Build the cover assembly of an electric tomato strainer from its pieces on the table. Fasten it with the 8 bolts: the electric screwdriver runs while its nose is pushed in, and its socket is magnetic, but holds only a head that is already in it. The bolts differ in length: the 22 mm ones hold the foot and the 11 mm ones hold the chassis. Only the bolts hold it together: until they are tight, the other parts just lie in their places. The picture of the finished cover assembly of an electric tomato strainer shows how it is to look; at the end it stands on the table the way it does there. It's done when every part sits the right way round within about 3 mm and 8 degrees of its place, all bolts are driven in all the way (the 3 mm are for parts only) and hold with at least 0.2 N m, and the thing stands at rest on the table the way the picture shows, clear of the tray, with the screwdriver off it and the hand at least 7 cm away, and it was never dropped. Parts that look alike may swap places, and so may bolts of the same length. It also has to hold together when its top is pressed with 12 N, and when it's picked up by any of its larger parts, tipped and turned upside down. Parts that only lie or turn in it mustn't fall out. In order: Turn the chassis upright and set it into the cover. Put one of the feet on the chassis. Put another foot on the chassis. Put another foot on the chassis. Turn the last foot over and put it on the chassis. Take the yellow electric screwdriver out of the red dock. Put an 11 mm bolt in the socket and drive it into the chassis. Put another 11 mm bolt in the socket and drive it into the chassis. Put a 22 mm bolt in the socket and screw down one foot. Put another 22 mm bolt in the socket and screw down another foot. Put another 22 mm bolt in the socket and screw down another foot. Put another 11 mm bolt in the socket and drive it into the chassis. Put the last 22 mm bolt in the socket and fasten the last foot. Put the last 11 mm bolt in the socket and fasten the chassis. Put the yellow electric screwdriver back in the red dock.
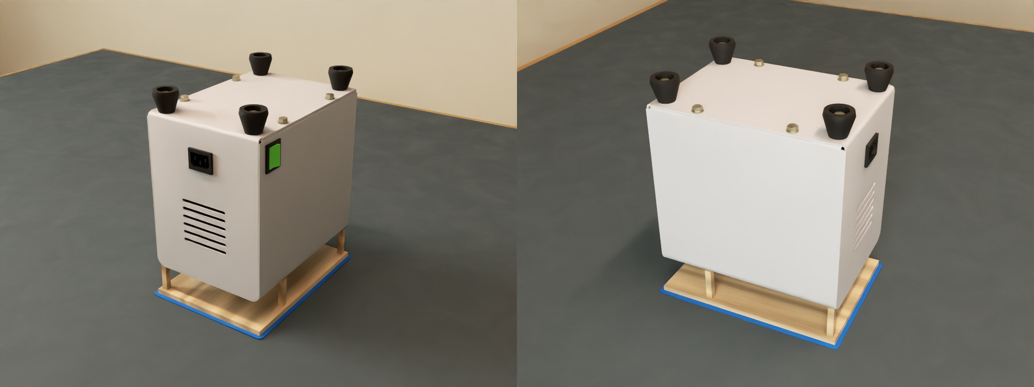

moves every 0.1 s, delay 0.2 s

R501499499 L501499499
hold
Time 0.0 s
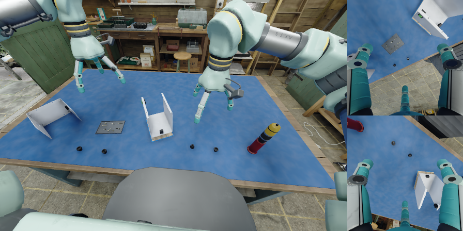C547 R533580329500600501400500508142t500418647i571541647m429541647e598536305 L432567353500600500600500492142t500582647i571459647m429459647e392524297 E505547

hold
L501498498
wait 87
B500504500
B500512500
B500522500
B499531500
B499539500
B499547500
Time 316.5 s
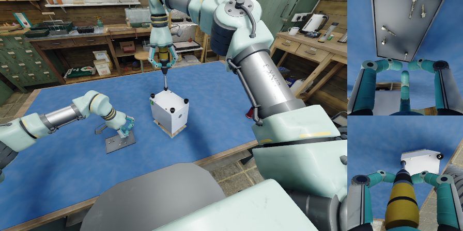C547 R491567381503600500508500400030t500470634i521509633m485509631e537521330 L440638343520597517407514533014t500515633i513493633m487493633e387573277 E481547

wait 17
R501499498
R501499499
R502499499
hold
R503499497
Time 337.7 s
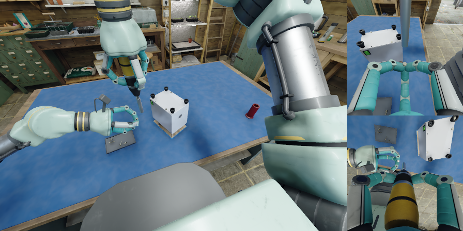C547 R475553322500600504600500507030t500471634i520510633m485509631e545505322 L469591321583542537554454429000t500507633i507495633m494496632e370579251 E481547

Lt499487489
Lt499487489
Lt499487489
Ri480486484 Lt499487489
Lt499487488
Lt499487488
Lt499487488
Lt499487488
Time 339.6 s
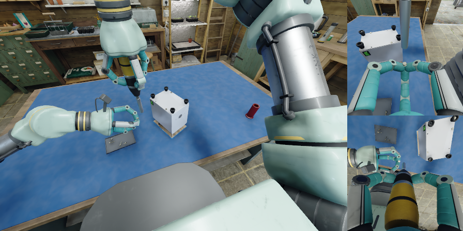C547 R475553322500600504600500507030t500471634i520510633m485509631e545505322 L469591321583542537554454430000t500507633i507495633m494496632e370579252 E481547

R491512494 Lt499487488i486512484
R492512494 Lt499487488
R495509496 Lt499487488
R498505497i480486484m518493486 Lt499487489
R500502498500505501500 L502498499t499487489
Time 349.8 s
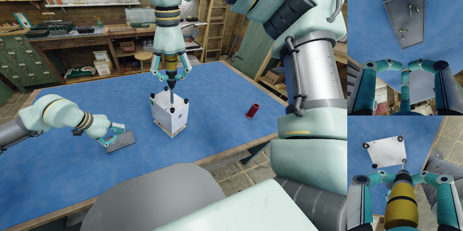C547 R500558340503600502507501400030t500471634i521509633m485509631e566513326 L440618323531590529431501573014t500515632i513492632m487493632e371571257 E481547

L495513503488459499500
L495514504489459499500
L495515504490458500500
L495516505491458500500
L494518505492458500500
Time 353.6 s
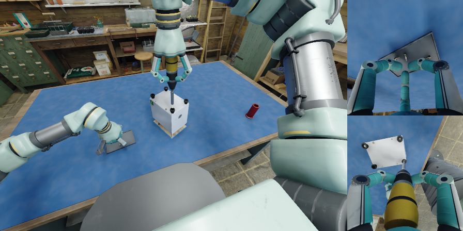C547 R500560340503600502507501400030t500470634i521509633m485509631e567514327 L434639328502598521410511458014t500515632i513492632m487493632e382582268 E481547

R501504498
R501505498
R501505498
R501505498
R501504499
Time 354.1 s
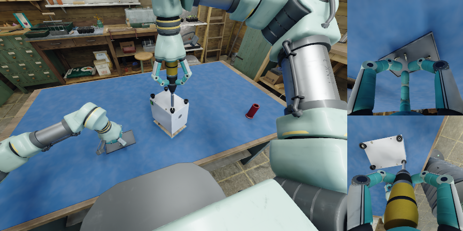C547 R500563340503600502507501400030t500470634i521509633m485509631e567516328 L434639328502598521410511458014t500515632i513492632m487493632e382582268 E481547

R500504499
R500504499
R500505498
R500505498
R500505498
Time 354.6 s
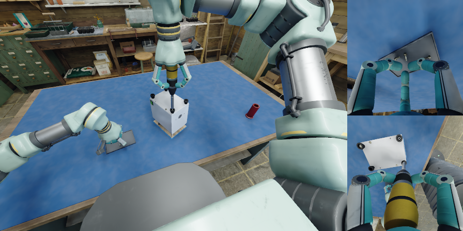C547 R500566340503600502507501400030t500470634i521509633m485509631e567517329 L434639328502598521410511458014t500515632i513492632m487493632e382582268 E481547

R500504498
R501498499
R501497499
hold
hold
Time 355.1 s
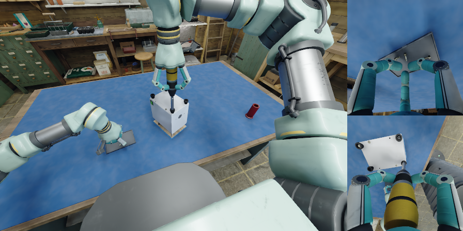C547 R500567340503600502507502400030t500470634i521509633m485509631e567519329 L434639328502598521410511458014t500515632i513492632m487493632e381582268 E481547

hold
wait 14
R500498500
R500499501
R501499500
R502499499
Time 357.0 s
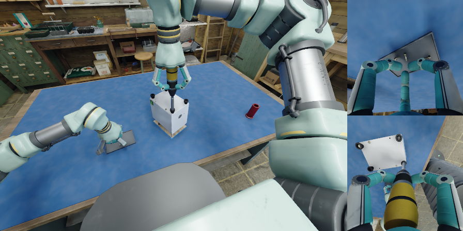C547 R500567340503600502507501400030t500470634i521509633m485509631e568518329 L434639328502598521410511458014t500515632i513492632m487493632e381582268 E481547

R503499498
R503499497
R502499496
R501500496
R499500497i480487483
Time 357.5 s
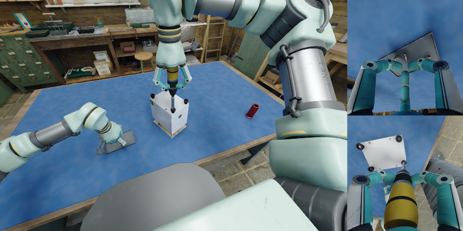C547 R501567340503600502507502400030t500470634i521509633m485509631e568518329 L434639328502598521410511458014t500515632i513492632m487493632e381582268 E481547

hold
R497500498
R497500499
R498501500
R499501501
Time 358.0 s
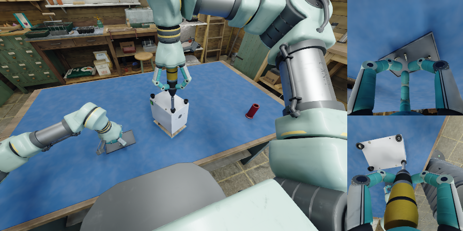C547 R500567339503600502507502400030t500470634i521509633m485509631e568518329 L434639328502598521410511458014t500515632i513492632m487493632e381582268 E481547

R500501501
R501500501
R502500500
hold
R502501498
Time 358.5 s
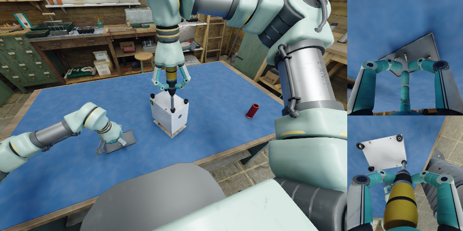C547 R500567340503600502507502400030t500470634i521509633m485509631e567518329 L434639328502598521410511458014t500515632i513492632m487493632e381582268 E481547

R501502497
R500504497
R500505497
hold
R501504499m516489486
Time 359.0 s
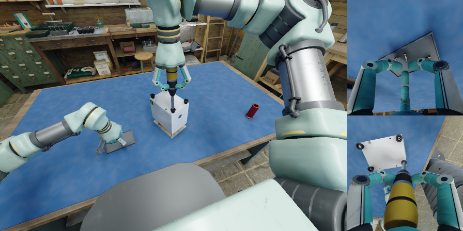C547 R500567340503600502507502400030t500470634i521509633m485509631e567518329 L434639328502598521410511458014t500515632i513492632m487493632e381582268 E481547

hold
R501504500
hold
R500504499
R500505500
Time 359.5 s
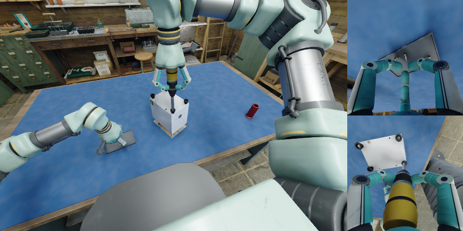C547 R500568340503600502507502400030t500470634i521509633m485509631e568519330 L434639328502598521410511458014t500515632i513492632m487493632e381582268 E481547

hold
R501506500
hold
Rt500515492
Ri479488484
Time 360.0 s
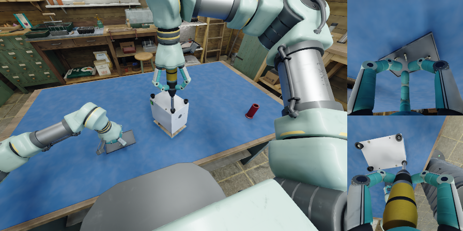C547 R500568340503600502507502400031t500470634i521509633m485509631e567519330 L434639329502598521410511458014t500515632i513492632m487493632e382582268 E481547

R501506500
hold
hold
hold
hold
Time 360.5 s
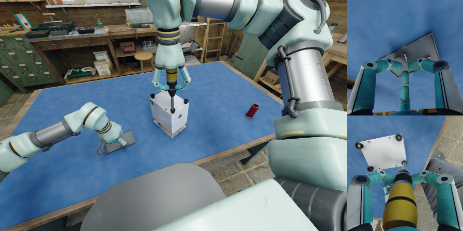C547 R500568340503600502507502400031t500470634i521509633m485509630e567519330 L434639329502598521410511458014t500515632i513492632m487493632e382582268 E481547

hold
hold
hold
hold
hold
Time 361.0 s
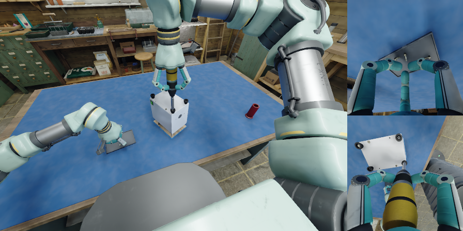C547 R500568340503600502507502400031t500470634i521509633m485509630e567519330 L434639329502598521410511458014t500515632i513492632m487493632e382582268 E481547

hold
hold
hold
hold
hold
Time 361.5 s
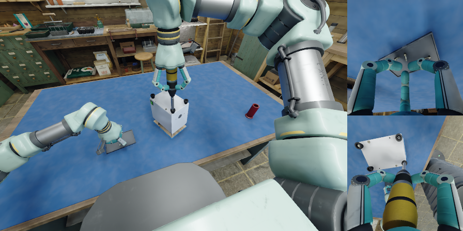C547 R500568340503600502507502400031t500470634i521509633m485509630e567519330 L434639329502598521410511458014t500515632i513492632m487493632e382582268 E481547

Rm515489486
hold
Ri479488485
hold
hold
